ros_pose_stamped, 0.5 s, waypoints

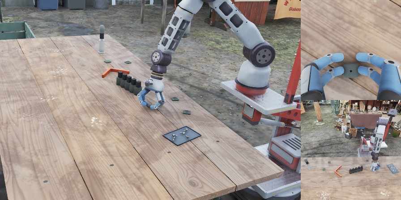R 824 -118 777, 27 18 -95, 55 -84 0, 26, tips 18 -23 129, 18 20 129, -18 24 130, -18 -25 130. Base. Camera 1537 1196 1544, -43 -79 -44, -89 45 7
pose: {position: {x: 0.8244, y: -0.1179, z: 0.7766}, orientation: {x: -0.945, y: -0.282, z: -0.158, w: 0.046}}
gripper: {position: 0.0261}
thumb: {thumb_x: 0.0184, thumb_y: -0.0225, thumb_z: 0.1293}
index: {index_x: 0.0184, index_y: 0.0196, index_z: 0.1286}
middle: {middle_x: -0.0184, middle_y: 0.0245, middle_z: 0.1302}
ring: {ring_x: -0.0184, ring_y: -0.0249, ring_z: 0.1301}
base: {forward: 0.0000, left: 0.0000, turn_left: 0.000}

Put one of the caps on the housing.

pose: {position: {x: 0.8244, y: -0.1179, z: 0.7886}, orientation: {x: -0.946, y: -0.280, z: -0.159, w: 0.046}}
thumb: {thumb_x: 0.0184, thumb_y: -0.0226, thumb_z: 0.1293}
index: {index_x: 0.0184, index_y: 0.0203, index_z: 0.1283}
middle: {middle_x: -0.0184, middle_y: 0.0204, middle_z: 0.1285}
ring: {ring_x: -0.0184, ring_y: -0.0210, ring_z: 0.1284}
